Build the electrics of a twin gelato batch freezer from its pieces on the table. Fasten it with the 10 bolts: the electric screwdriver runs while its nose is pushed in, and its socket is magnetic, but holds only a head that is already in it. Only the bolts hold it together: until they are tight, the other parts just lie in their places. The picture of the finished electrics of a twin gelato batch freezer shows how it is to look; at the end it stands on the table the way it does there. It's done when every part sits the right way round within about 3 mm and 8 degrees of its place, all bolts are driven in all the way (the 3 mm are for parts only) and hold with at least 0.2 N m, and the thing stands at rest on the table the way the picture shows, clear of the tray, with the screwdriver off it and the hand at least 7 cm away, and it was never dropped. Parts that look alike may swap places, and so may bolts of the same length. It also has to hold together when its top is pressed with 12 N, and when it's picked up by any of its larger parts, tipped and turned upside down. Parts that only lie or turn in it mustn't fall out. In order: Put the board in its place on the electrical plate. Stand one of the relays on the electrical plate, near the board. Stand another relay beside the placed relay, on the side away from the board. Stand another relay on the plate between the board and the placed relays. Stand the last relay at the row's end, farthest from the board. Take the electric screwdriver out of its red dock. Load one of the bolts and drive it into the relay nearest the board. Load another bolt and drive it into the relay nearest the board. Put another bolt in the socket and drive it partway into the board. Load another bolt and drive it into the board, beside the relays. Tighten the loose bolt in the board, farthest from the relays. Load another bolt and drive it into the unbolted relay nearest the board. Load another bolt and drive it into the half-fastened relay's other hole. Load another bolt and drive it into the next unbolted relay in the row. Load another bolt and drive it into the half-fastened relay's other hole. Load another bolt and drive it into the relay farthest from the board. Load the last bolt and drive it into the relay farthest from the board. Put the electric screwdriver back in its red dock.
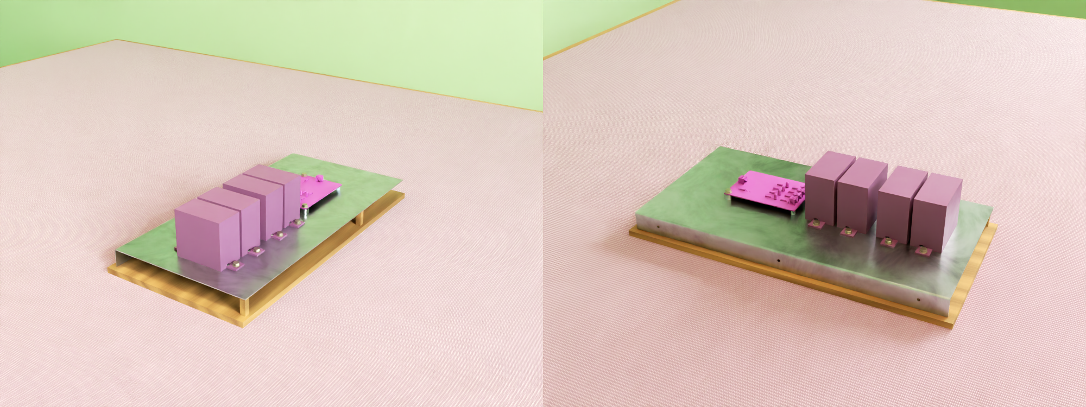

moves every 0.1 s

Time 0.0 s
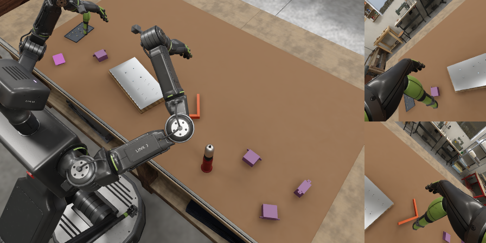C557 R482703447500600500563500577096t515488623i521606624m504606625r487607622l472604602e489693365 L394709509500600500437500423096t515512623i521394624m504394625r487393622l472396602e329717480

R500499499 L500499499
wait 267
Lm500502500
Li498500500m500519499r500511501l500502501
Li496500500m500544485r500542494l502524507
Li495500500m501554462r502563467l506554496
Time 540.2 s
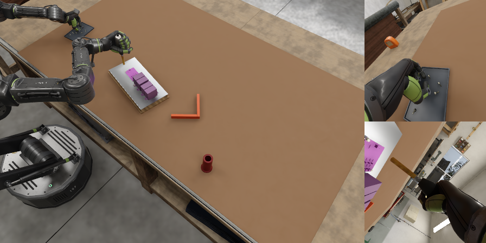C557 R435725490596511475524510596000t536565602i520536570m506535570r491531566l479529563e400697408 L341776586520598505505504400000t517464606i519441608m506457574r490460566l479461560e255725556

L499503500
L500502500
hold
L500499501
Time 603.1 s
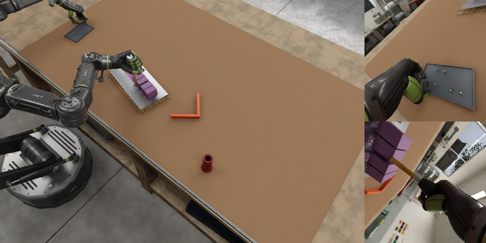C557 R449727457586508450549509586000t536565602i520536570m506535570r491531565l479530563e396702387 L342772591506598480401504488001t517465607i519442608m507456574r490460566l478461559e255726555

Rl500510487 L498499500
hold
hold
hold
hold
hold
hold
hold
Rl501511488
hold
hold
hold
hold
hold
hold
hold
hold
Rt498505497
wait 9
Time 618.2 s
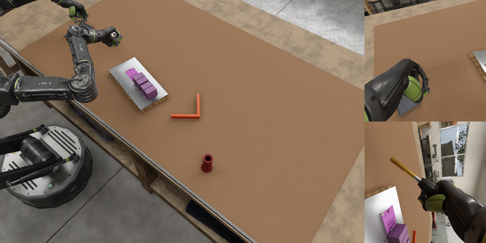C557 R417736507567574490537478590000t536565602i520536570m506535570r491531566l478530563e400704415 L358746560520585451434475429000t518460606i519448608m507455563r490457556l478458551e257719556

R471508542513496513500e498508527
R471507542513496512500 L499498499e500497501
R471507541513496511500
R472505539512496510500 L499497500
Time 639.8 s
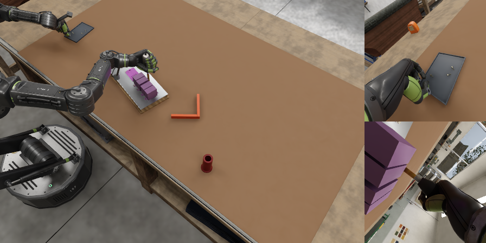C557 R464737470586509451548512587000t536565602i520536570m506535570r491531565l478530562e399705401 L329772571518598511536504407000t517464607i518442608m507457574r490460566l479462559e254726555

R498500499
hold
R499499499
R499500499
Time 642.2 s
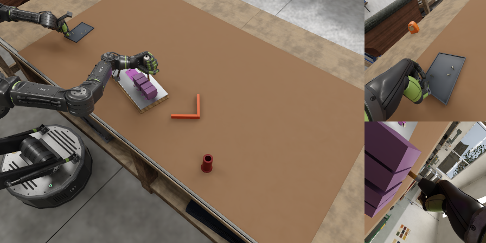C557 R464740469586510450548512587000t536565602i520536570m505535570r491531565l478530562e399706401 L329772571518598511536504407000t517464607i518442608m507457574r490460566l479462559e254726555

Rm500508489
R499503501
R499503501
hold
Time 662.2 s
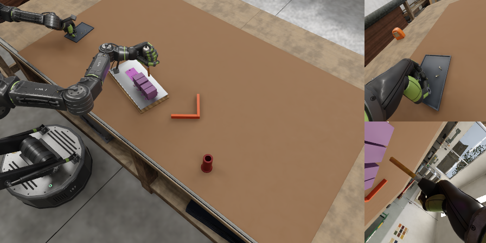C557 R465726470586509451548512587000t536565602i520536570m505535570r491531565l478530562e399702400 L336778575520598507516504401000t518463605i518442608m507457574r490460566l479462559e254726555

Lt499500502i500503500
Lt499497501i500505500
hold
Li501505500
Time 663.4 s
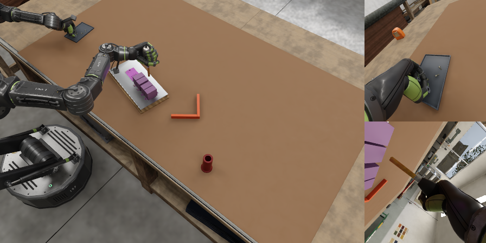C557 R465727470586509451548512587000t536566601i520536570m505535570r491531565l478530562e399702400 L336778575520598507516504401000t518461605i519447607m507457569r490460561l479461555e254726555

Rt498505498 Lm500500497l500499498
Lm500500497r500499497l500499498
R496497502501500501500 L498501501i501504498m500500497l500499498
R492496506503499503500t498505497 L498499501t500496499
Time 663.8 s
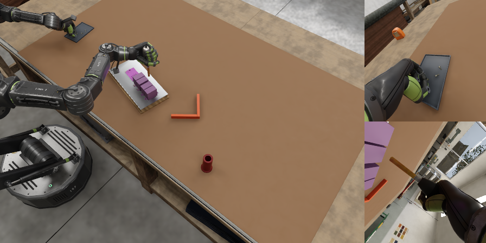C557 R465727470586510451548512587000t536565602i520536570m506535570r491531565l478530562e399702400 L336778575520598507516504401000t518461605i519448607m507456565r490459558l479459552e254726555

R486495512506498506500 L500494500500501500500m500499498r500499499l500499499
R479494517510498508500 L502487499499504500500
R473494522512498510500 L505481496497507500500t500496498m500499499r500499499
R469496527514497512500 L507477494495511500500r500499499
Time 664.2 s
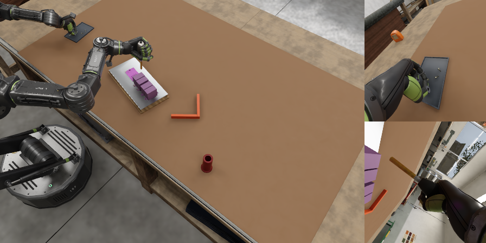C557 R457726477586525456544506589000t536565602i520536570m506535570r491531565l478530562e399701402 L338773574520598504511502401000t518460606i519447608m507455563r490459557l478458551e254724556

R467500530514497513500l500510488 L510477493493513499500
R465506531514496513500e501499515 L512479492492515498500r499499499
R465508531515496513500 L513483491492516498500
R466508532515497513500l501510488 L513484491493516498500
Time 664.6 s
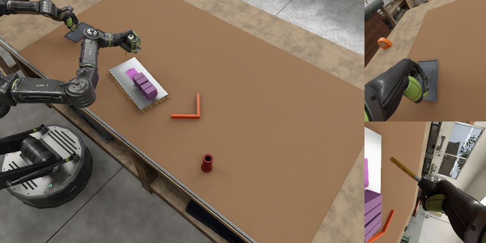C557 R443729491581549468539495592000t536565602i520536570m506535570r491531565l478530562e400701408 L343765571521597489489491401000t518460606i519447608m507455563r490458556l478458551e253720557

R465509533514497514500 L513486491492516497500r500499500
R464507533514497513500e500503519 L513484491492515496500
R463507533514496513500 L513482491492515496500
R463507534515496513500 L514480491492516495500
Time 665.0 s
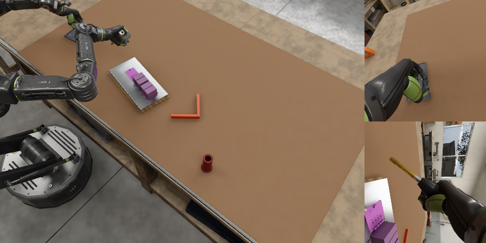C557 R429733504572566482537485592000t536565602i520536570m506535569r491531565l478530562e400703416 L349759567521595475469482407000t518460606i519447607m507455563r490457556l478458551e254717557

R463508534514496513500 L513481491493515494500
R463507535513497512500e497508524 L512481491493514493500
R463508535513497511500 L511482491493514493500
R464508535513497511500 L510483492493513494500
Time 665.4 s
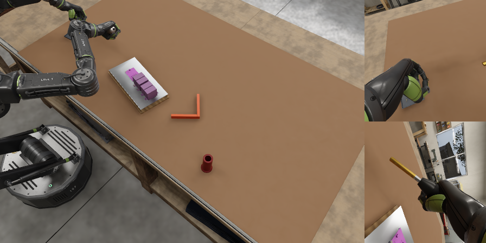C557 R411739522558582502537472589000t536565602i520536570m506535569r491531565l478530562e399708426 L355751562521588458445476420000t518460606i519447607m507455563r490457556l478458551e255717557

R466508532511497510500e495511523 L509486493494510495500
R469509528509497508500 L506490495496507496500t501496498e505499500
R473509522507498506500 L502494497498504498500
R478506518505499504500
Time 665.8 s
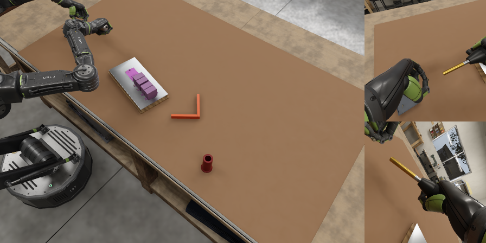C557 R397743535547587516537464586000t536565602i520536570m506535569r491531565l478530562e396712435 L359746560521584450434474429000t518460606i519448607m507455563r490457556l478458551e257716557

R483507513503499502500
R489504508l502511489 L499500499
R493501503501500501500m499509489
hold
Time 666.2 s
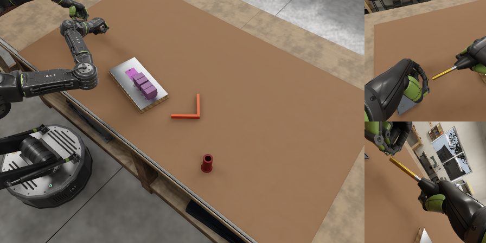C557 R392746539545587518538463585000t536565602i520536570m505535569r491531565l479530562e394715439 L359746560521584450434474429000t518460606i519448607m507455563r490457556l478458551e257716557

L499498499
Rr498510487
Rt497505496
Lt501494496i501506497m500500501
Rl501510488 Lt502489493i502510494r500500501
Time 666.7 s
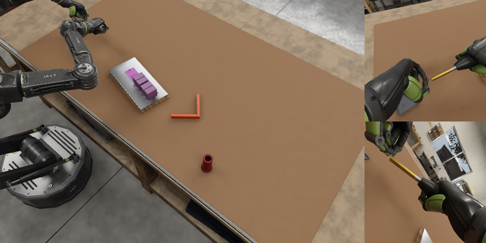C557 R392746539545587518538463585000t536566601i520536570m505535570r491531565l479530562e394715439 L358746559521584450434474429000t518460606i520448607m507455563r490457556l478458551e257716557

Lt502486491i502513492
Lt502485491r500501500
Rt498504498 Lm500500499r500500499
Lt502485490i503513491
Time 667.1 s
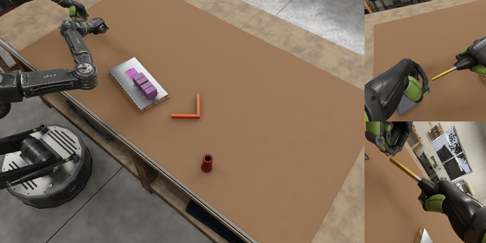C557 R392746539545587518538463585000t536566601i520536570m505535569r491531565l479530562e394715439 L358746559521584450434474429000t518460606i519448608m507455563r490457556l478458551e257716557

Rr499510487
Rt498504498
hold
Rm500508489
Rt498504498
hold
hold
Rl501510489
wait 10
R499499500
R499499501
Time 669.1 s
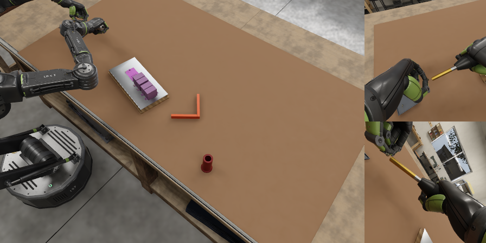C557 R392746539545587518538463585000t536565602i520536570m505535569r491531565l478530562e394715440 L358746559521584450434474429000t518460606i519448608m507455563r490457556l478458551e257716557

R499498502
R498498502
R497498503
R497499503t499504498r499510487l500510489
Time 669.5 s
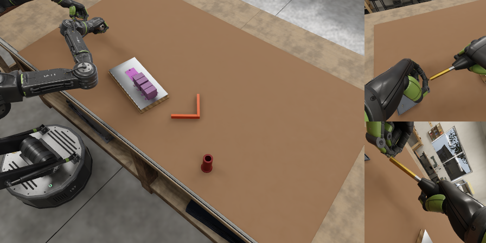C557 R392747541545587518538463585000t536565602i520536570m505535569r491531565l478530562e394715441 L359746559521584450434474429000t518460606i519448608m507455563r490457556l478458551e257716557

R498499502
R497499501
R496499501
R496500501
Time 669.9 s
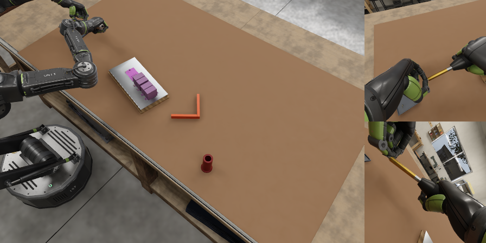C557 R391747542545587518538463585000t536565602i520536570m505535570r491531565l478530562e393716442 L358746560521584450435474429000t518460606i519448608m507455563r490457556l478458551e257716557

R497500502l501510489
R496500502i502507486
R496500502t498505497m500509489
R495500502
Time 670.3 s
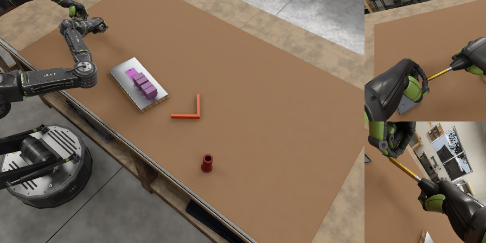C557 R390748542545587519538463585000t536565602i520536570m505535569r491531565l478530562e393716443 L358746560521584450435474429000t517460606i519448608m507455563r490457556l478458551e257716557

R494500502
R494500502
R495500502
R495500502 L502498496
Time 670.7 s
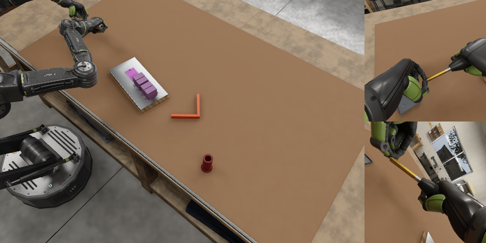C557 R390748543544588519538463585000t536565602i520536570m506535570r491531565l478530562e392717443 L358746560521584450435474429000t517460606i519448608m507455563r490457556l478458551e257716557

hold
Rl502510489
Lt504485490
hold
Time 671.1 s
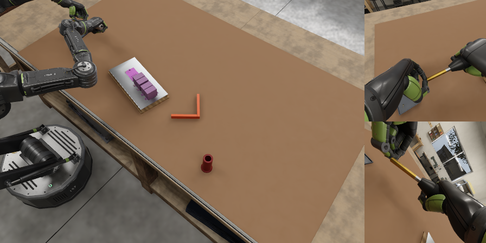C557 R389748543544588519538462585000t536565602i520536570m506535570r491531565l478530562e392717443 L358747560521584450435474429000t517460606i519448608m507455563r490457556l478458551e257716557

hold
hold
Rr499510488 L502497496500501499500
hold
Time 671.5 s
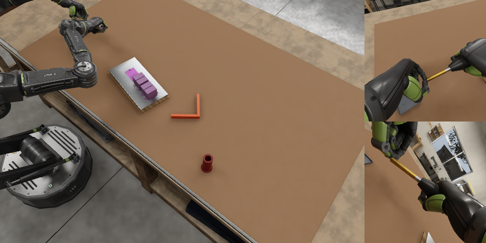C557 R390748543545588519538462585000t536565602i520536570m506535570r491531565l478530562e392717443 L358747560521584450435474429000t517460606i519448608m507455563r490457556l478458551e257716557

hold
Lt503487491i502512493
Rt497505497 Lt503490493i502508495
R497499500i501507486 Lt502492495i501506497
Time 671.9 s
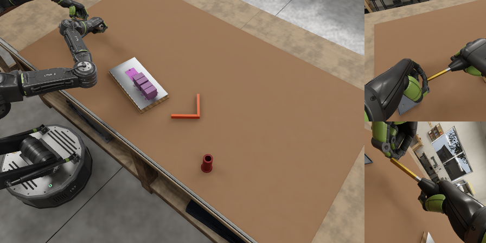C557 R390748543545587519538462585000t536565602i520536570m506535570r491531566l478530562e392717443 L358747560521584450435474429000t518460606i519448608m507455563r490457556l478458551e257716557

R498498499 Lt502494496i501505498
R499497498 Lt502495496i501504498
R500497498r499510487 Lt502496497i501503499
R501496497 Li500502499
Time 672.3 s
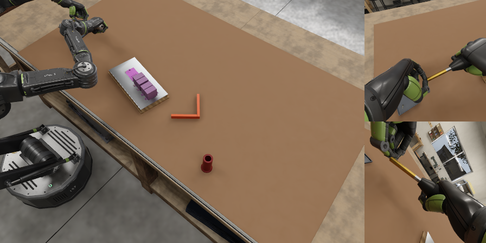C557 R390748543545588519538463585000t536565602i520536570m506535570r491531566l478530562e393717443 L358746560521584450434474429000t518460606i520448608m507455563r490457556l478458551e257716557

R502496496 Lt501497498m500500501r500500501
R503496496 Lm500500502l501500501
R504496496 Lm500500503r500501502l501501502
R505496495 Lt500498498
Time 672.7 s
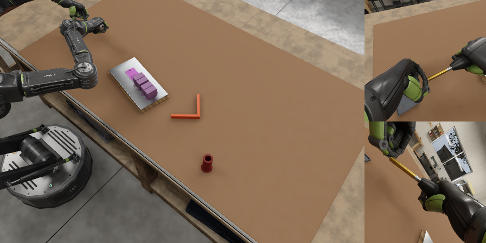C557 R391747542545587518538463585000t536565602i520536570m506535570r491531565l478530562e393716441 L359746559521584450434474429000t519460606i519448608m507455564r490457557l479459552e257716557

R504496495 Lt500498499r500501502
R502497496 Lt499500500i500503498m500501502l500500501
R501497498 Ll500500501
R499498500 Ll500500501
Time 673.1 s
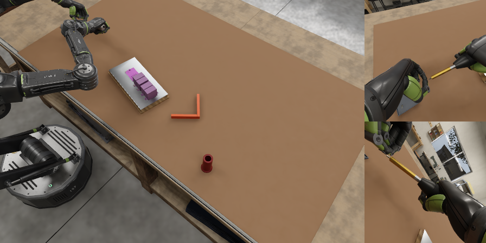C557 R393747540545587518538463585000t536565602i520536570m506535570r491531565l478530562e394716440 L359746559521584450434474429000t518459605i519449607m507456567r490458559l479459554e257716557

Lt500499500
Li500502499r500500501
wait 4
Rl501510488
hold
hold
hold
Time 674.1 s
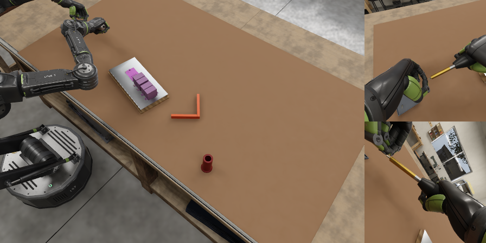C557 R393747540545587518538463585000t536565602i520536570m506535570r491531565l478530562e394716440 L359746560521584450434474429000t518459605i519449608m507456567r490458560l478460554e257716557

Rt498505498
Lm500500501l500500501
hold
Rl501510489
Rt498505496
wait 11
Rm499508489
hold
hold
hold
Ri502507485
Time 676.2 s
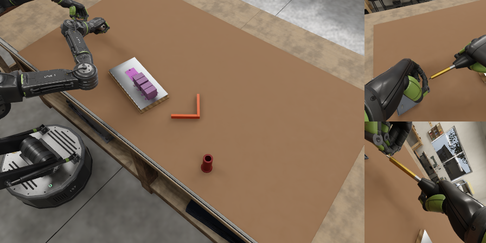C557 R393747540545587518538463585000t536565601i520536570m505535570r491531565l478530562e394716440 L359746560521584450434474429000t518459605i519449608m507457568r490458560l478460555e257716557

hold
Rr498509486
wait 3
Rr499510488
Rm500508489
hold
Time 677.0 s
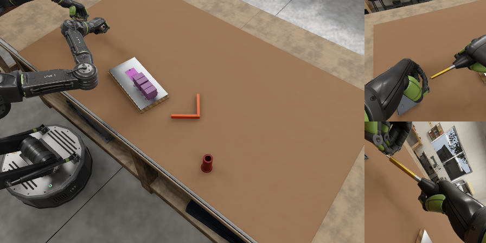C557 R393747540545587518538463585000t536565601i520536570m505535570r491530564l478530562e394716440 L359746560521584450434474429000t518459605i519449608m507457568r490458560l478460555e257716557

Rr499511489
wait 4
Rr499511489
R500497498 L496500500501499501500t500496498i501505497
R502496495 L492503501502497501500t501492496i502508495m499499499r500500499l501500499
R507493489498500499500 L486506503505493503500t500494497i501506496m499500500r500501500l501500500
